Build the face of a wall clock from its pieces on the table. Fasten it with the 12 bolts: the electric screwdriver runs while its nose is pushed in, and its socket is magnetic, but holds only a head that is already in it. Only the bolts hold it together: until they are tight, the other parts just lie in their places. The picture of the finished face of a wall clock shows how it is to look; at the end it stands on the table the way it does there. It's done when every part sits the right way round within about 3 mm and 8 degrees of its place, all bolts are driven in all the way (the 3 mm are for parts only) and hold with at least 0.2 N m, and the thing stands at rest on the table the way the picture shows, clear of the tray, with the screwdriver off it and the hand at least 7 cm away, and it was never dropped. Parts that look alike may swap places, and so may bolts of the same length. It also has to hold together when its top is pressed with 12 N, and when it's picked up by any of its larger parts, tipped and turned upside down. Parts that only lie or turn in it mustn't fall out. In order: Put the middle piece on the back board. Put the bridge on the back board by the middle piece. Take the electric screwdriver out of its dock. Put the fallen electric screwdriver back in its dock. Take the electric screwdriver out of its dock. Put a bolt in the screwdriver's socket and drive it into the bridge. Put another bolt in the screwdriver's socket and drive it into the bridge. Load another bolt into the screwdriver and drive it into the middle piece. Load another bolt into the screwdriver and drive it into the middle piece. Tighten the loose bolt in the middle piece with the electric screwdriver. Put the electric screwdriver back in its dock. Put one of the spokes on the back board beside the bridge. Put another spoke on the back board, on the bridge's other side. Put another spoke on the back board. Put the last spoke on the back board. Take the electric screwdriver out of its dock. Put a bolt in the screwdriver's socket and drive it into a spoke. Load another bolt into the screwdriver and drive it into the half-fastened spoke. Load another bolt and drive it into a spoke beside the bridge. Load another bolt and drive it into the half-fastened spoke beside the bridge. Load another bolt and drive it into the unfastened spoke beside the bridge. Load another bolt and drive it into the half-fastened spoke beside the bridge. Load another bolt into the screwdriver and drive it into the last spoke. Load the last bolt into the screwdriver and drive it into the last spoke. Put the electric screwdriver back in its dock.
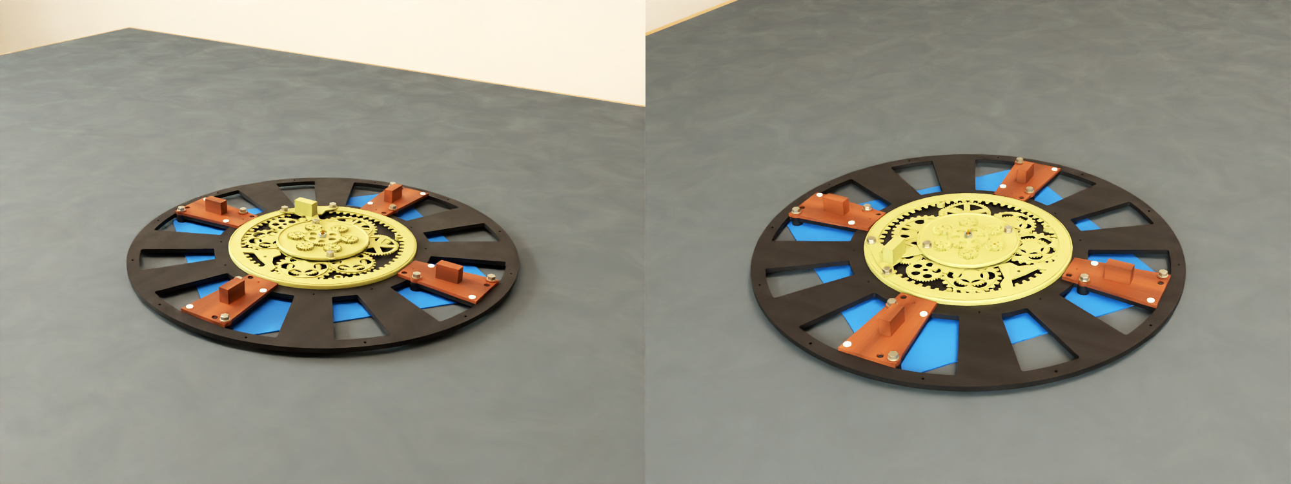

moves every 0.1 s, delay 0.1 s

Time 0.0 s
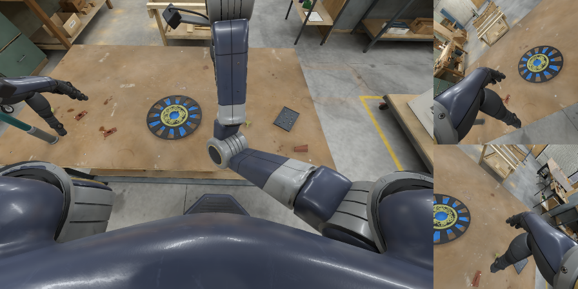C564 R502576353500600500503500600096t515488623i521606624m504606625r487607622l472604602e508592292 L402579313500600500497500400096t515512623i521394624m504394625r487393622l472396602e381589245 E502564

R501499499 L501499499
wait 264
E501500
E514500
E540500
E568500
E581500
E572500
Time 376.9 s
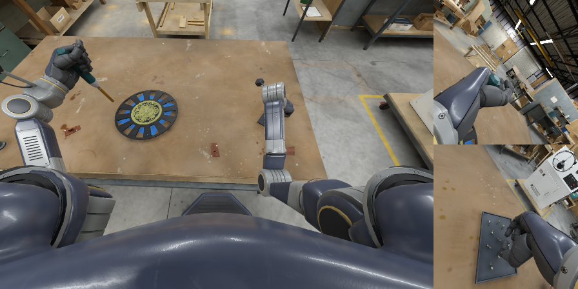C564 R572643360501600500588500548001t517535606i518559608m506543574r490540566l479539559e549625275 L405568364586495552552510415000t535435602i520460566m505461566r490467563l478468560e396610248 E500564

R498510504500500501500
R498509503 Ll500490486
R500508501
R501506499
R501504499
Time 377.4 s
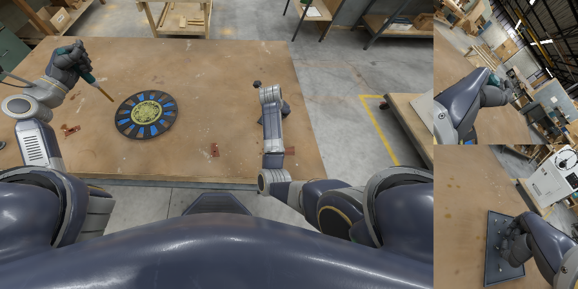C564 R571648362500600500587500548001t517535606i518559608m506543574r490540566l479539559e549625275 L405568364586495552552510415000t535435602i520460566m505461566r491467563l478468560e396610248 E500564

Lr499491492
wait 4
Lt498495497r498491492
hold
R501502499t500501499i500499500
Rt501504498i501497499m500500498r500500498l500500498
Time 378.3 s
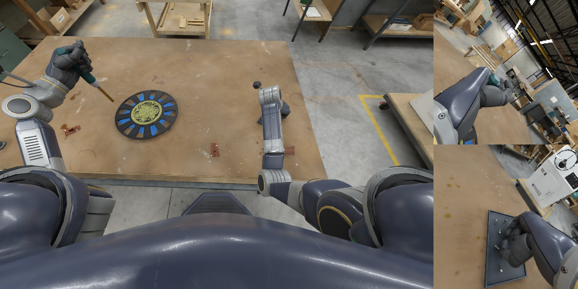C564 R571648363500600500588500548001t517535606i518559607m506543574r490540566l479539559e549625275 L405568364586495552552510415000t534435602i520460566m505461566r490467563l478468560e396610249 E500564

Rt501505498i501495498m500500497r500500497l501500497 Ll499491486
R501501498m500500497r500500497
Ri500498500m500500497r500500497l501501497 Lr499491492
Rt500502499i500499500m500500497r500500497
R500501499t500502499i500498500m500500497r500500497l500500498
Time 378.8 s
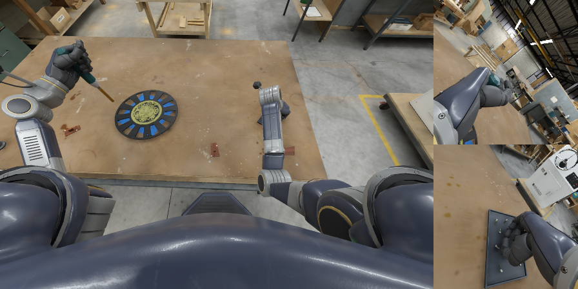C564 R571649362500600500588500548000t518540604i519554605m506543571r490540563l479539556e549625275 L405568364586495552552510415000t534435602i520460566m505461566r490467563l477468560e396610248 E500564

Rt500503500m500500497r500500497l500500498
Rt500502500m500500497l500500498 Lt499495496l500490486
Rm500500497r500501497l500501498 Lr500491492
R501502499t500502499i500497499m500500497
Rt500503499m500501498l500501499
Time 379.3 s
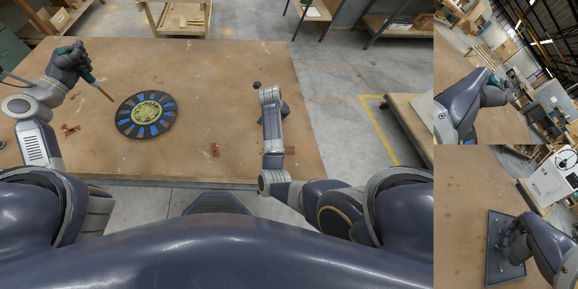C564 R571649363500600500588500548000t518540605i519554606m507543566r491540558l479540553e549625275 L405568364586495552552510415000t534435602i520460566m505461566r491467563l478468560e396610249 E500564

Rr499501499l500501499
Rm500501499 Ll500490486
R501501499m500501499r499501499
Rr500502499
Lt500496497
Lr499491492
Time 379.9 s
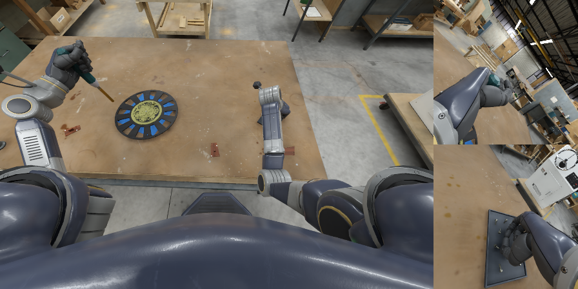C564 R571649363500600500588500548000t518540605i519554606m507545563r490543556l478542551e549625275 L405568364586495552552510415000t535434601i520460566m505461566r491467563l478468560e396610249 E500564

R501502499 Lt499496498
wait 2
R501501499t500506497i501494497m500500501r500500501
R501500499t501511494i502490495l500500501
R501497499t502513492i503488493 Lr498491492
R501491499i503487492r500500499l500500499
R501486499m500500499l500500499
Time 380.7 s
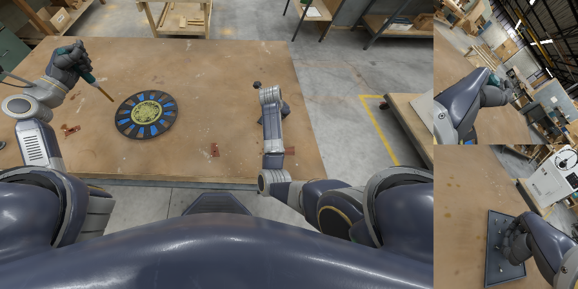C564 R571648362500600500588500548000t518541605i519554607m507545564r490543557l478542552e549624276 L405568364586495552552510415000t535435602i520460566m505461566r490467563l478468560e396610248 E500564

R501487499
R501490499
hold
R501498500
Lr499491492
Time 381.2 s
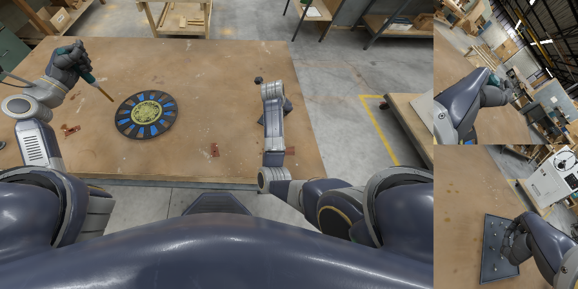C564 R571643362500600500588500548000t518541605i519554607m507545563r490543556l478542551e549624277 L405568364586495552552510415000t535435602i520460566m505461566r490467563l478468560e396610248 E500564

hold
hold
R499497498500499499500 L506499499500501501500
R496492498500497496500 L513498498500502501500t499495497
R491484497499492492500 L525497498500504500500r500491492
R485476496498488488500 L536497497500507500500e501501502
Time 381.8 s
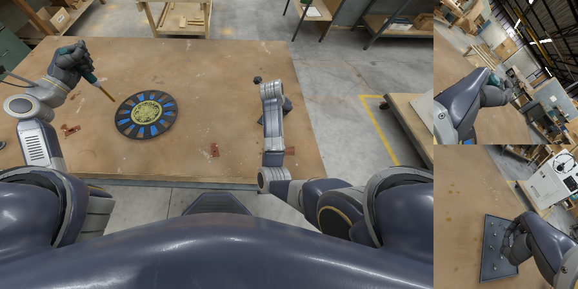C564 R570641362503600500587498550000t518541605i519554607m507545563r490543556l478542551e548624277 L408568363586495550550510414000t535435602i520460566m505461566r490467563l478468560e397610249 E500564

R484476494498485485500 L545497497500509501500
R484482493498484484500 L548496496500509501500
R486489491497483483500 L550496496500509501500e501500506
R487492491497483483500 L550496496499509501500
R487494491497483483500 L550496495500509501500
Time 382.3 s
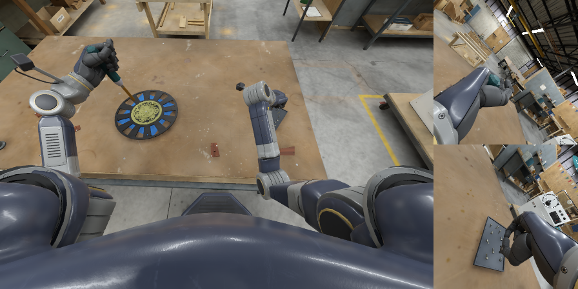C564 R562631359530595500566479572000t518541605i519554607m507545563r490543556l478542551e548625273 L431567362593495537537510408000t535435602i520460566m505461566r491467563l478468560e398611251 E500564

R487495490497483483500 L550496495500509501500l500490487e499499512
R486495489497483483500 L550497496500509500500r499491492e497497514
R486495489497483483500 L550497496500509501500
R487496489497483483500 L550496495500509501500
R487497488498483483500 L549496496500509501500e499494521
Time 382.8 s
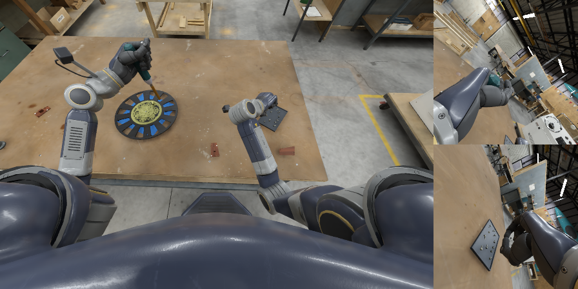C564 R556627355558581510530468590000t518541605i519554607m507545563r490543556l478542551e550629263 L458565359598495520520510403000t535435602i520460566m505461566r491467563l478468560e398611258 E500564

R486498488498483483500 L549496496500509501500r498492492e499492524
R485498488497483483500 L549496497500509500500e501491526
R484498487497483483500 L549496497500509500500
R483498487497483483500 L549496496500509501500m500493489e504490530
R483499487497483483500t501513492 L549496495500508501500
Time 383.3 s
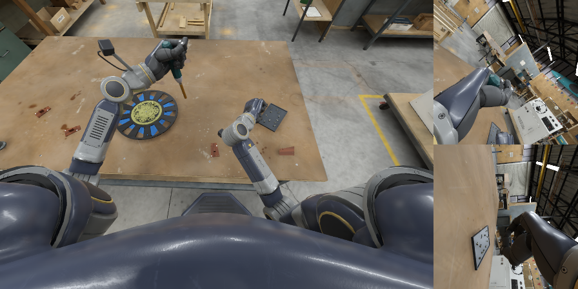C564 R547625349576557530484471594000t518541605i519554607m507545563r490543556l478542551e554631247 L488564357600495500501510401000t535435602i520460566m505461566r490467563l478468560e400606275 E500564

R484499487498483483500 L549497496500508501500e510489533
R484500487498483483500 L550497496500509501500r499491492e514489534
R484500488497483483500i503487491 L549496497500509501500e518489533
R485499492497483483500 L549496497500508500500e521489532
R485499496498484483500 L549497497500508500500
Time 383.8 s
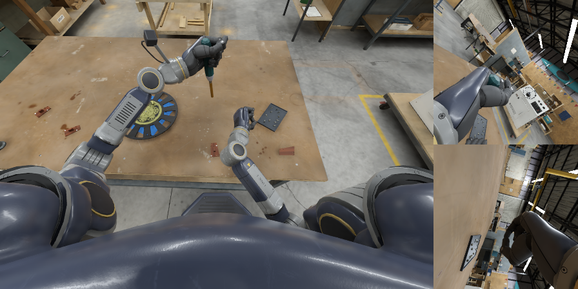C564 R538624344578536551451485586000t518541605i519554607m507545563r490543556l478542551e558630237 L512562355599495485485510402000t535434602i520460566m506461566r490467563l478468560e407602289 E500564

R483500503498488488500 L546500495500508501500t499496497e527494525
R481499512499493494500 L542505493500507501500e526498518
R481498518500496497500 L531512491500504501500m499493489r500491492
R484499519500498498500 L520517490e511508500
R488499515500498499500 L511515491e506508496
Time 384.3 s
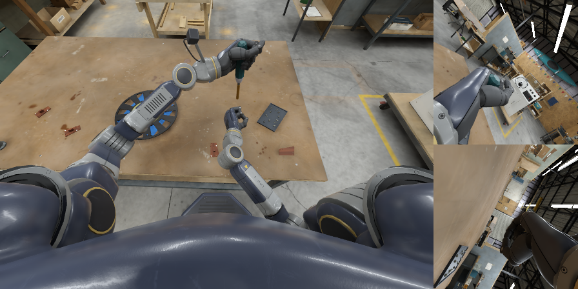C564 R528623348573522565434498575000t518541605i519554607m507545563r490543556l478542551e557630239 L535565351596495471472510405000t535434602i520460566m505461566r491467563l478468560e420601300 E500564

R493498509500499499500 L507510493e504506497
R497499504 L504505496e502502499
Le500500500
Le499499501
L499499499r499491493e499499501
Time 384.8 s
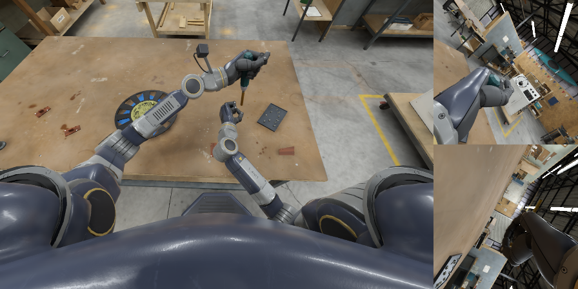C564 R525623353572521566433500574000t518541605i519554607m507545563r490543556l478542551e555630245 L539570349596495472472510404000t535434602i520460566m505461566r491467563l478468560e423604298 E500564

Le499498501
Le499498501
Lt499497497l499491487e500499501
Lr498492492e500499501
Le500499501
Le500499501
Lm500493489e499499501
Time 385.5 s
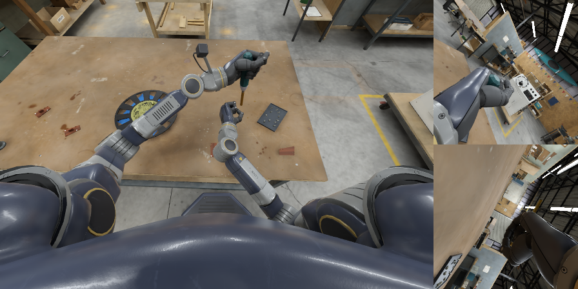C564 R525623353572521566433500574000t518541605i519554607m507545563r490543556l478542551e555630245 L539570349596495472472510404000t535434601i520460566m505461566r490467563l477468560e422604298 E500564

L500499499501500500500t499497499e499498501
Rt501513493
L500499499
Lr500491492
Ri503487490 Ll500491486
hold
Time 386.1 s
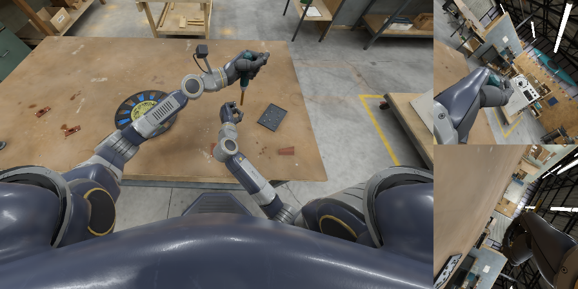C564 R525623353572521566433500574000t518541606i519554607m507545563r490543556l478542551e555630245 L539570349596495472472510404000t535435602i520460566m505461566r490467563l477468560e422604298 E500564

hold
Ll500490487
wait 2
Ll500490487
L500500500500495501500
L499500501500491501500r499491493e485481509
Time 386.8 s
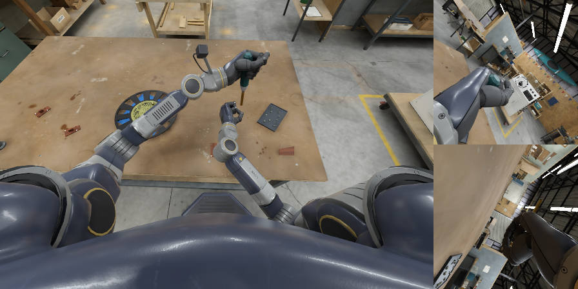C564 R525623353572521566433500574000t518541606i519554607m507545563r490543556l478542551e555630245 L539570349597495475475510404000t535435602i520460566m505461566r491467563l478468560e421602299 E500564

L499499499501492501500
L500499499500493500500t499496497e503507496
L501498500500493500500e511518490
L500498501501493500500
L499499501500493501500
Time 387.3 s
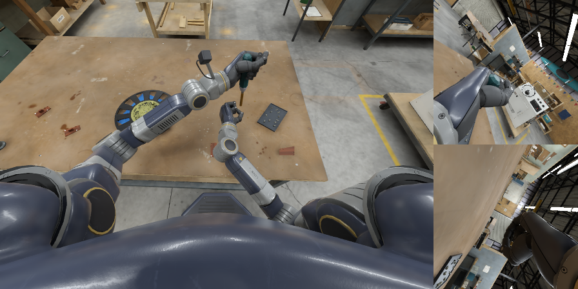C564 R525623353572521566433500574000t518541606i519554607m507545563r490543556l478542551e555630245 L539570350599495488489511401000t535435602i520460566m505461566r491467563l478468560e423607296 E500564

L499499500500493501500m500494490r498492492
L499500501500493500500
L499500501500492500500m500493489
L499501502500490501500
L500501501500492501500
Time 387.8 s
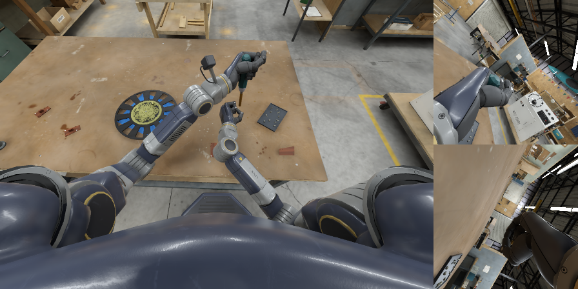C564 R525623353572521566433500574000t518541606i519554607m507545563r490543556l478542551e555630245 L538570352600495501502510401000t534435602i520460566m506461566r490467562l478468559e433617288 E500564

Lm500494490
Lt499497498r499491493
hold
hold
R500499499 Ll500490488
hold
Lr500491493
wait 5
Lm499494490r499492492
hold
hold
hold
Rt502512493
Lr498491493
hold
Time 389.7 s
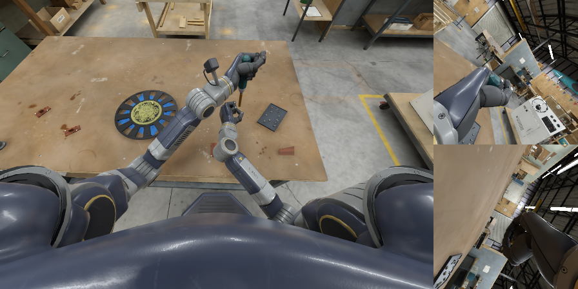C564 R525623353572521566433500574000t518541606i519554607m507545563r490543556l478542551e555630245 L538571353600495506507510401000t535435602i520460566m505461566r490467563l478468560e438620284 E500564

Lt499497499
hold
R500499499500499500500 Li500494489
R500499500500496500500
R501499501500493500500 Lr499492492l499490488
R502498501500490500500 Lm500494489
R502497501500487500500 Lt500496497
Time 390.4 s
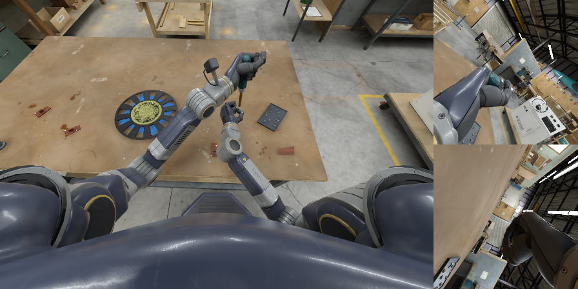C564 R525623354565522573426500567000t518541606i519554607m507545563r490543556l478542551e556630241 L538571353600495506507510401000t534435603i520460566m505461566r490467562l478468560e438620284 E500564

R502496502500485500500 Lr500491493
R502497502500487500500
R502498501501491500500 Li501494490
R501498500501495500500
R501499500500498500500
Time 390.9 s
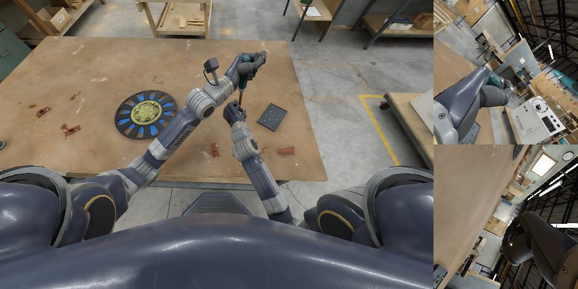C564 R525622356550521584414500552000t518541606i519554607m507545563r490543556l478542551e557629235 L538571353600495506507510401000t535435602i520460566m505461566r491467563l478468560e438620284 E500564

R500499499 Lt499496497
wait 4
Lr499492492
hold
hold
Ll500490489
R499498499
Ri503486489 Lr498491493
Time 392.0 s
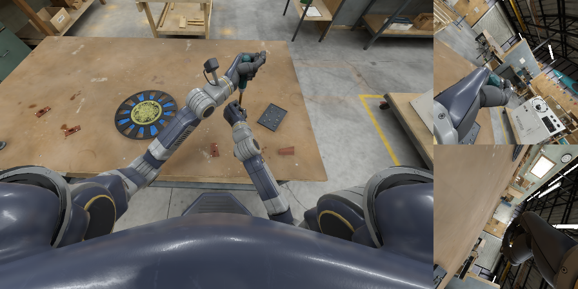C564 R525622356550522584414500551000t518541606i519554607m507545563r490543556l478542551e557629234 L538571353600495506507510401000t535435602i520460566m505461566r491467562l478468560e438620284 E500564

R499498498 Ll500490488
R500497497500499500500
R500497497500498500500t501512493
R500498498500497500500 Lt498497498
R500498498500495500500
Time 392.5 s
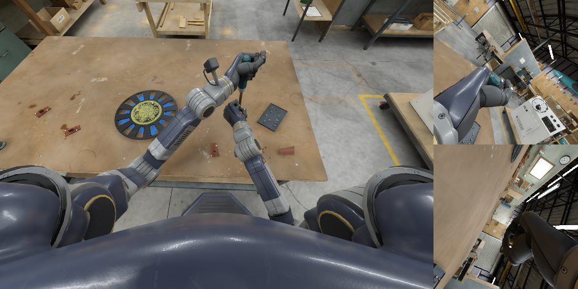C564 R525621355548522585413500549000t518541606i519554607m507545563r490543556l478542551e557629234 L538571353600495506507510401000t535435602i520460566m505461566r490467563l478468560e438620284 E500564

R500499498500492500500 Lr499492493
R501499499500489500500
R501499499500494500500
R499499499500505500500
R498500500500512500500 L499499499r500491492
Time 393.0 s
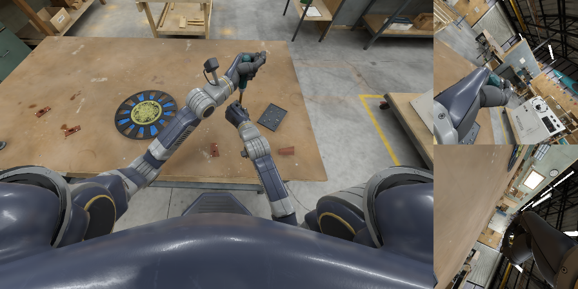C564 R525621355538522590408501539000t518541606i519554607m507545563r490543556l478542551e557629232 L538571353600495506507510401000t534435602i520460566m505461566r490467563l478468560e438620284 E500564

R498499500500516500500
R499498500501515500500
R500498499501504500500 Lt499497498
R501498498500493500500
hold
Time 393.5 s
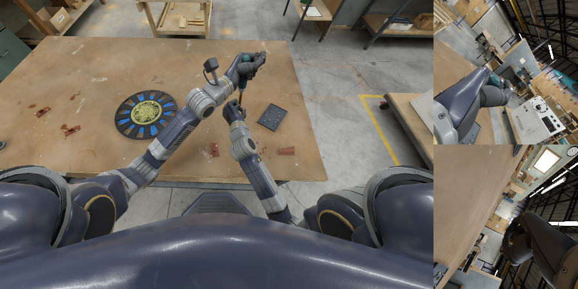C564 R525620355553522582416500554000t518541606i519554607m507545563r490543556l478542551e556630236 L538571353600495506507510401000t534435602i520460566m505461566r491467563l478468560e438620284 E500564

R500498499501498500500
Lm500493489
hold
R500499499 Lm500494489r499492493l499491488
hold
hold
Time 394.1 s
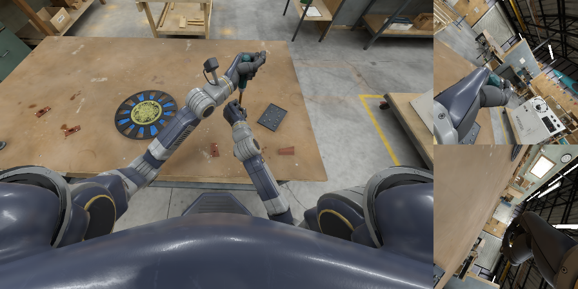C564 R525620356550521584414500551000t518541606i519554607m507545563r490543556l478542551e556629234 L538570353600495506507510401000t534435602i520460566m506461566r491467563l478468560e438620284 E500564

R500500499500499501500
R500502499500498501500
Lt500497498
Lr498492493
hold
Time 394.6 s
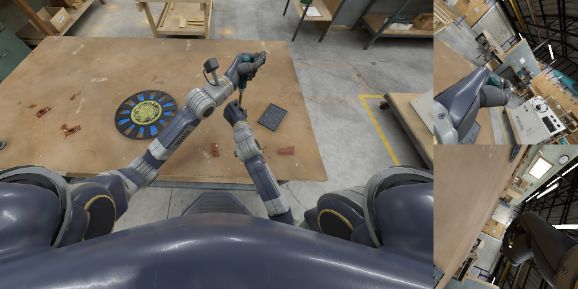C564 R525620356548521585413499549000t518541606i519554607m507545563r490543556l478542551e556629234 L538571353600495506507510401000t534435602i520460566m506461566r491467563l477468560e438620284 E500564

R500501499
hold
Ll500490488
hold
Lr500491493
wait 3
Lr499492492
hold
Lt499496498
hold
hold
R499500499t501509495i502489492
Rt501504498i501495497
Rt500499500i500501500
R500500499t500498500i499502500
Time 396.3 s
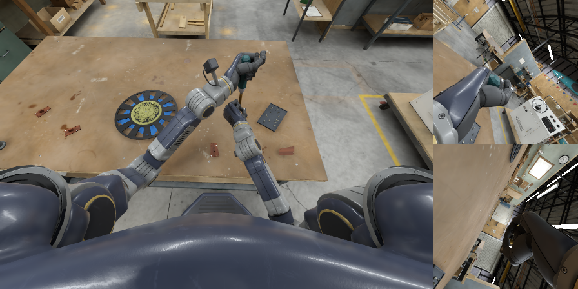C564 R525620356548522585413499549000t518541606i520554607m507545563r490543556l478542551e556629234 L538571353600495506507511401000t535435602i520460566m506461566r491467562l478468560e438620284 E500564

Rt500496500i499504500 Lm499494489
Rt500495500i499505500m500500501r500500501l500500501 Ll500490487
Rt500493500i499506500m500499505r500500503l501499504
Rt500494501m500499506r500499503l500499503
Ri500503500m500500506r500498506l501498505 Lr499491493
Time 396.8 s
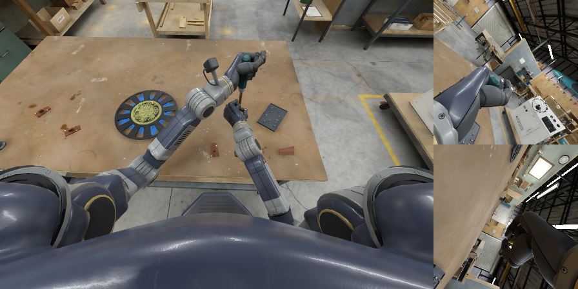C564 R525621356548522585413499549002t518535606i518559607m507544564r490543557l478541552e556629234 L538570352600495506507510401000t535435602i520460566m505461566r491467562l478468559e438620284 E500564

Rt500498500m500500506r500499504l500500503 Ll500490488
Rm500500505r500500504l500500503
R500499498r500500502l500500502 Lm500494489
R499499498r500499503l501499503
R498500496l501499502
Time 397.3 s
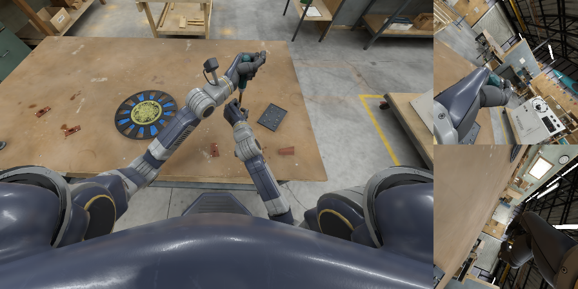C564 R525620355548522585413499549007t518531606i518562607m507544573r490541564l478540558e556629234 L538571353600495506507510401000t535435602i520460566m505461566r491467563l478468559e438620284 E500564

R497501493
R500502484 L499497499
R506502476499500500500t500503500i500497500m500500501e502494474 L497495501t498497497
R515501480495501504500t500503499i500498499m499500500 L489493504
R525501491490504508500t501508497i501493497m500500498r500500498l500500498 L481493508500498501500
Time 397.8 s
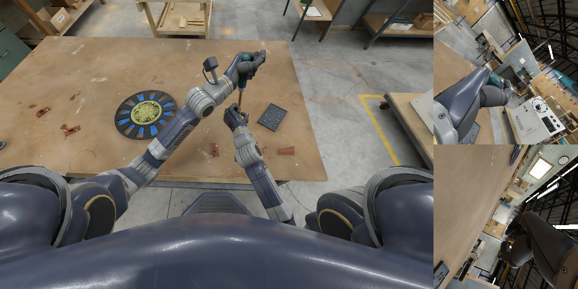C564 R525621349548522585413500549006t518532606i518562607m507544574r490540566l479539560e557628227 L538570353600495506507510401000t535435602i520460566m505461566r491467563l478468559e437620284 E500564

R532502505485505512500t501513494i502489494m500500497r500500497 L469498513500496501500
R535502514482506515500t501512494i502489494m500500497r500500497l501500497 L460504516500495501500
R535500518481506517500t501507497i501494498m500500497r500500497 L456507517500495501500
R536501518480506517500t499493504i499506505m500500502r500500502l500500502 L456508517499495501500
R536503517480506517500m500500502r500500502l500500502 L456507517499494501500t499497499
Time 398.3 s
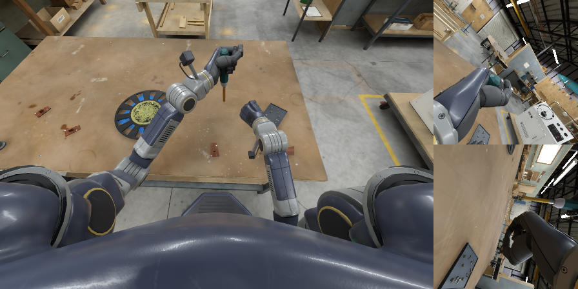C564 R543624352546555570419495558000t518542603i520553604m506544570r490540562l479539557e554630235 L520570361599496513514510401000t534435601i520460566m505461566r491467563l478468559e428619282 E500564

R536504517481506517500m500500502 L457507517500494501500
R535504517481506517500m500500502r500500502l500500501 L457507517500494502500e472490493
R534505518480506517500 L456507518500495502500l499490489
R534507518480506517500 L456507518499495501500
R533509518480506516500 L456508517499494501500
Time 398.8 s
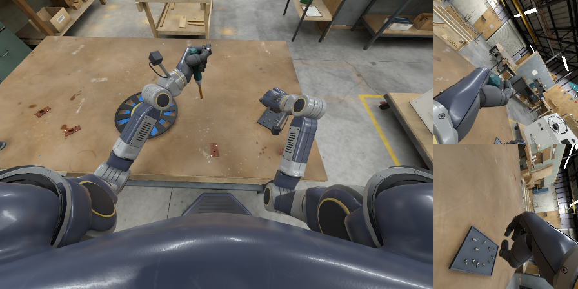C564 R561628361528588538428493569001t517535606i519559608m506544573r490540566l479539559e554628266 L496575371597497524524509403000t534435602i520460566m505461566r491467563l478468559e413615277 E500564

R532512516482505515500 L457507516500494501500
R529516514484505514500 L456506516500494502500
R524521509488504510500 L456507516499494502500
R520523506492503507500 L456507516499495501500
R514519503495502504500 L456507516499495501500t499496497e500503496
